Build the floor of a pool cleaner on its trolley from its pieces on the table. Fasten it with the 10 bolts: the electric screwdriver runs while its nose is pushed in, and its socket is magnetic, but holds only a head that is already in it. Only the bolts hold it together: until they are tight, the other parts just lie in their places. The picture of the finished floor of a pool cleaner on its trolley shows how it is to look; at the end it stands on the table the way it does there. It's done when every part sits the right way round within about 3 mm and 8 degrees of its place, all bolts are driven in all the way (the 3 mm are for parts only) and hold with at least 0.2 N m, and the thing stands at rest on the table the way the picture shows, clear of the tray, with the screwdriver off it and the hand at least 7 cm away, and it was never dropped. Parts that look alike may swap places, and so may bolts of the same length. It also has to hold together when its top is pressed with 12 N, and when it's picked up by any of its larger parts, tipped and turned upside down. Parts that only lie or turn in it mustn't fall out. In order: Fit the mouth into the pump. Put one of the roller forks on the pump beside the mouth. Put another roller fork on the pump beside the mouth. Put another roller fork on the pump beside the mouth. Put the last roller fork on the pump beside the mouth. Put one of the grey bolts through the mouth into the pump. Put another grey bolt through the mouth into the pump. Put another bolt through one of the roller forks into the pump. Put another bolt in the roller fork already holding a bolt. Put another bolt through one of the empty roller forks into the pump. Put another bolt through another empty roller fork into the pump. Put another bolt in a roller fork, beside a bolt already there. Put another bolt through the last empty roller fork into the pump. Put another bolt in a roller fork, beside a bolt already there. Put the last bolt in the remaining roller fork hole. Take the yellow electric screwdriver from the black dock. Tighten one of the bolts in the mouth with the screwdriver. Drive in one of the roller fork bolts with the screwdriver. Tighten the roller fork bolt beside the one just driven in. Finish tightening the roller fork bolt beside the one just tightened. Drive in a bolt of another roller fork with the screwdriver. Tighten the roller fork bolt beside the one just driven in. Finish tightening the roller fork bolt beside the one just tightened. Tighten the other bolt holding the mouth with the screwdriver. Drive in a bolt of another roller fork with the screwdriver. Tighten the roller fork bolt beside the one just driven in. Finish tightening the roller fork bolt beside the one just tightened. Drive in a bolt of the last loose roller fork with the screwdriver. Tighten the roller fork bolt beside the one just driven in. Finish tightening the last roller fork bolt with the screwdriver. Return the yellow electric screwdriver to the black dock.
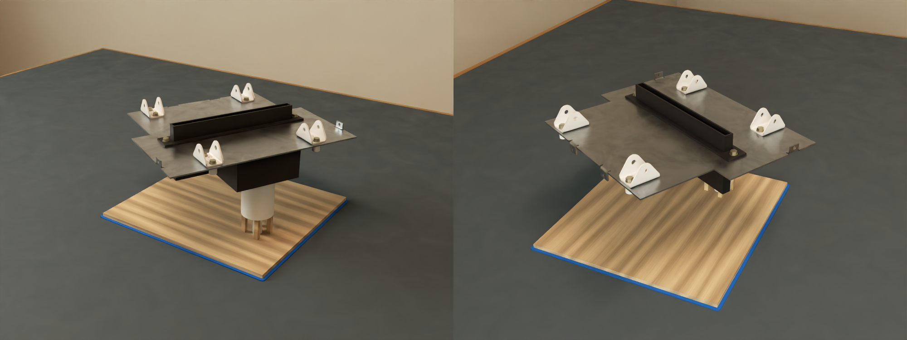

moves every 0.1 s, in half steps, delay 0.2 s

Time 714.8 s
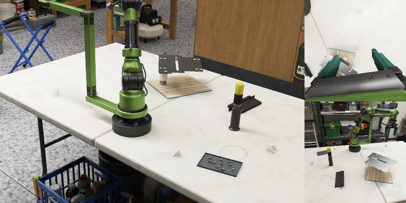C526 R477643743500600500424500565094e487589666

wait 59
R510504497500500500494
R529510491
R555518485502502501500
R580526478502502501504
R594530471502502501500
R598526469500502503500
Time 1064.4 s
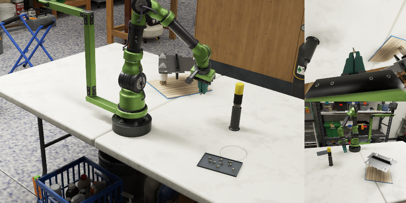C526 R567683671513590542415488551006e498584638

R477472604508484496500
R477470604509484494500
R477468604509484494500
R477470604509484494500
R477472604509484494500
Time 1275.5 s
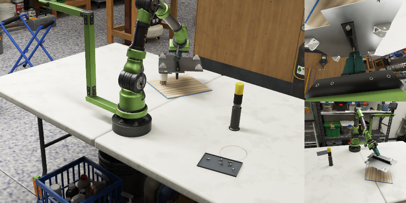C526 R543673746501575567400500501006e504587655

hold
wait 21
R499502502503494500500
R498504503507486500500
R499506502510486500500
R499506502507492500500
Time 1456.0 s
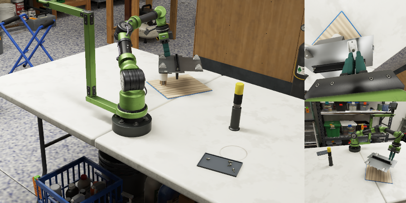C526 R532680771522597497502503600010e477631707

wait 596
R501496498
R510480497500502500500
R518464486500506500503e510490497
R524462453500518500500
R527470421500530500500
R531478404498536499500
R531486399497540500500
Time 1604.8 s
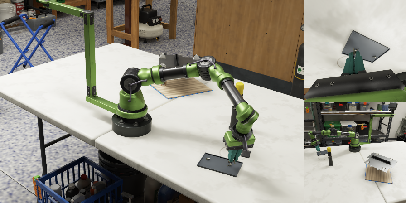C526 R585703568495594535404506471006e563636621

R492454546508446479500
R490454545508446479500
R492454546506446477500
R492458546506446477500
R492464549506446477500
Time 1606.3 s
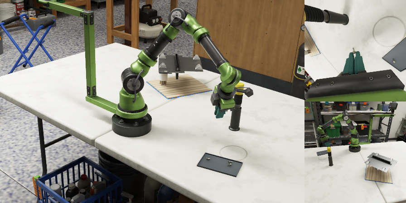C526 R576684612497589545535543417006e534597640

R488498565505450472500
R488498565505450472500
R488498565505448472500
R488498565503450472500
R489498563501450471500
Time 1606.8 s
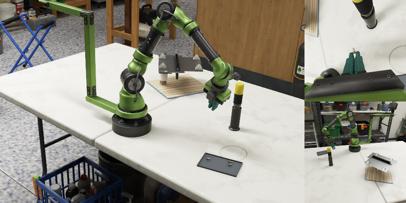C526 R572684630497587549579532447006e522590641

R488500565504450471500
R487498567508450471500
R485496566509450470500
R486492564509452470500
R485488563507452470500
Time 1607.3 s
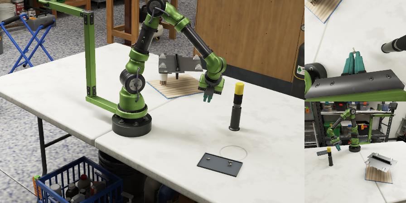C526 R569683647498585552599508491006e512587641

R487488552504458473500
R492492529503478485500
R497498508501494496500
R500500500
hold
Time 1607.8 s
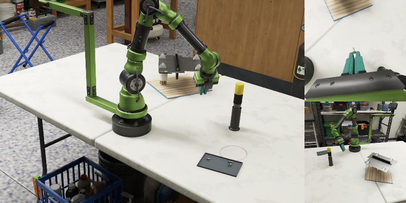C526 R566681658498584555598490519006e507585640

hold
R498496513502490494500
R492490539502470480500
R486486557502456470500
R486484561503452468500
R485482563504452466500
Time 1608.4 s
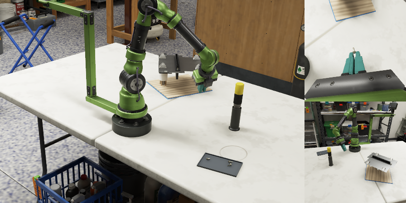C526 R564679665499583555590477537006e503585639

R485482563506452465500
R485484563506452465500
R485484563504452466500
R485482563504454466500
R486482561506454465500
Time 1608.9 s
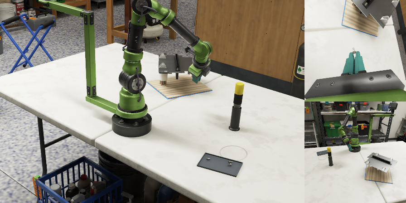C526 R560675682499581558554451568006e497584638

R486484561506454465500
R486484561504454464500
R485482563504456464500
R485482563502456462500
R486482561502456462500
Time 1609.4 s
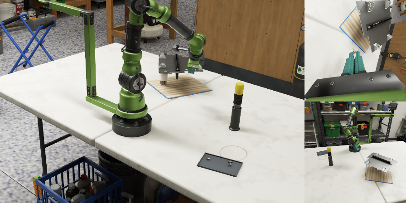C526 R556670698500579562503438579006e495584637

R486482561505456462500
R485482563507456463500
R483484562504456464500
R483484562504456464500
R486486561505458462500
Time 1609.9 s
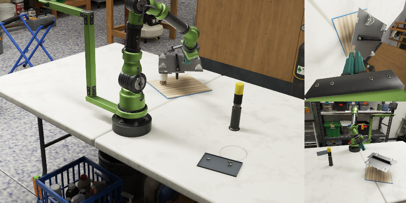C526 R551666715500576565451444566006e495584639

R486492561505458462500
R485502558504458461500
R485510558502458460500
R485512558502458460500
R487512560502460460500
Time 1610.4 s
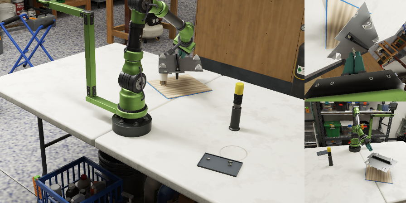C526 R547665731500573568413467536006e498584645

R487512560505460459500
R488518551506464465500
R492524536504474473500
R496526519503486485500
R500524507502494494500
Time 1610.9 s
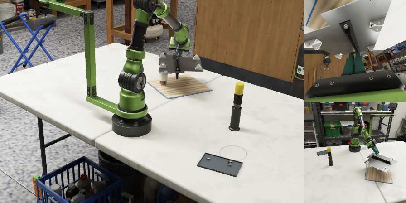C526 R543670746501570571400499503006e503586653

R499516502
hold
hold
hold
hold
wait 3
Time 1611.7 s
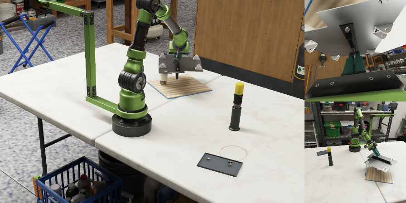C526 R543673746501570572400500501006e505587655

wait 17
R500502500
R500506500507502500500
R503508500510502500500
R503508500508502499500
R500506500
hold
R500502500500500500514
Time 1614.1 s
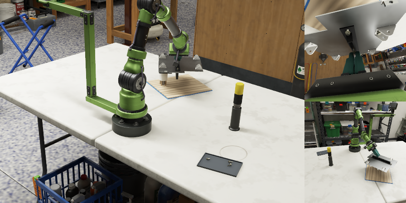C526 R543675746502566575400500502006e506587655

R500500500500500500508
R500500500
hold
hold
hold
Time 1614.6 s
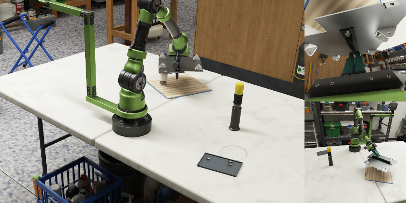C526 R543675746502566576400500503006e506587655

hold
hold
R500500500497500500500
R500498500489498502500
R499496502479498502500
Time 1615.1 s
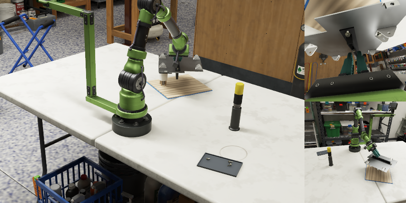C526 R543675746502566575400500503014e506587655

R499498502470500501500e483502517
R500500500464500502500
R500502497460500501500
R502504497456500500500
R502502497456500500500
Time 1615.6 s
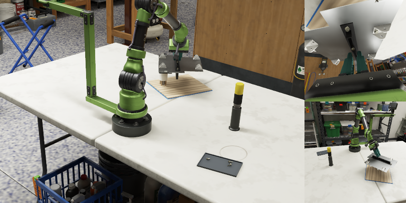C526 R543675746500584554400500501014e503588660

R502500494458502500500
R501500496470502501500
R501500498484500501500
hold
hold
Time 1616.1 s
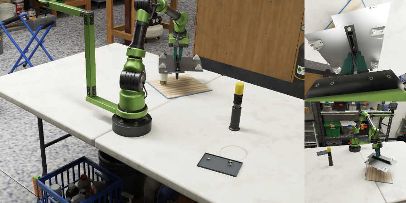C526 R544675745501596526400500502014e502592670

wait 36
R500502500
R498506499
R500510497
R500512497
R501510498
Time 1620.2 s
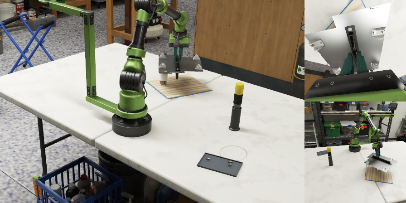C526 R543675745500597526400500502014e502592670

hold
hold
R500500500
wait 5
R500498500
R500498500498500499485
hold
hold
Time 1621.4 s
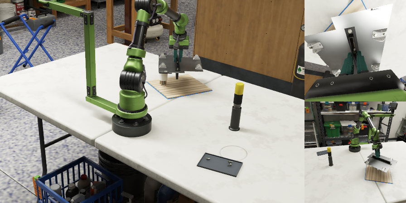C526 R544677745501597526400500502014e502592670

hold
hold
hold
hold
hold
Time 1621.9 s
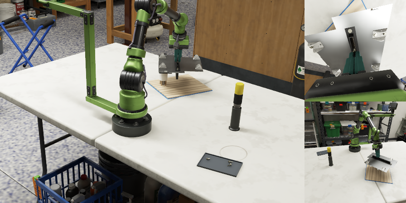C526 R544677745501597526400500502006e502592670

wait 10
R500488500
R500468500500498500500
R506454499500482500500
R513448495500462500500
R519448491499448502500
R518450488497442500500
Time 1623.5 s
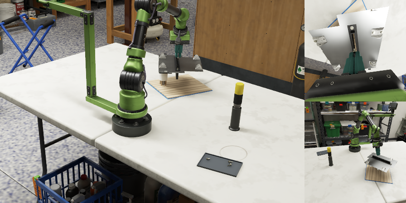C526 R545668744497597525401500488006e503591668

R522458486498442499500
R526466484500440500500
R533478482500440500500
R537492480498440499500e532518518
R537508480498440499500
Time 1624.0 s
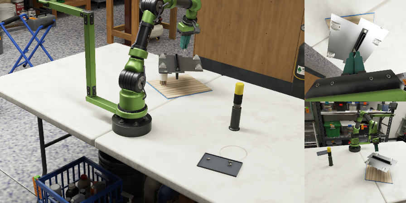C526 R553658740484597518425500434006e511594669

R533522482498438499500
R530534482501440498500
R525546486501440498500
R522550486501442498500
R519550487500446497500
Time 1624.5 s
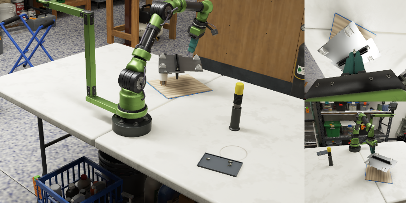C526 R560664736478597508466500406006e521600674

R515546489500458497500
R509542494500474500500
R507536497500488500500
R503528500
R500516500
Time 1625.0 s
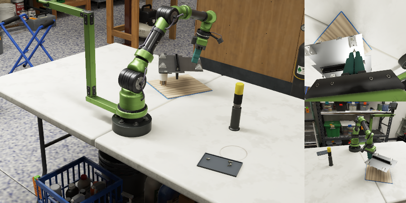C526 R564676734477597501498500400006e526604677

R500506500
hold
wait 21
R500500500498500499500
R499500502495500497500
R499502502492500494500
